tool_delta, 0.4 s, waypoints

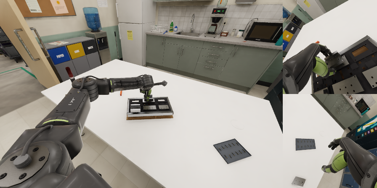R 527 330 115, 1 100 1, 40 -1 92, 69, tips 15 5 124, 24 89 125, 6 89 126, -10 40 66, -21 39 60. L 43 501 595, 2 100 1, 6 1 -100, 46, tips 15 -17 124, 23 -79 125, 6 -79 125, -10 -43 56, -22 -41 51. Base. Head 33 38. Camera 593, 0 62 78, 100 0 0

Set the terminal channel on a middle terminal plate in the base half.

R500500499500501500499t500500500i500501500m500500500r500500500l500500500 L500500504500500500482t503463489i499521496m500520495r500500499l500500500 B500500500 E499500
